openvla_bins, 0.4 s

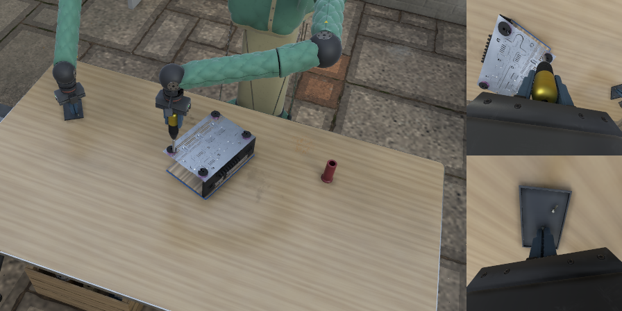R -672 -191 2099, -7 63 77, 82 -40 40, 2. L -209 -117 1747, -8 64 77, -95 -29 14, 37. Base. Camera 1554, 7 -64 -77

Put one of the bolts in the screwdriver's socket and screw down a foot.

128 128 128 128 128 128 11 128 130 130 128 128 128 3 128 128 128
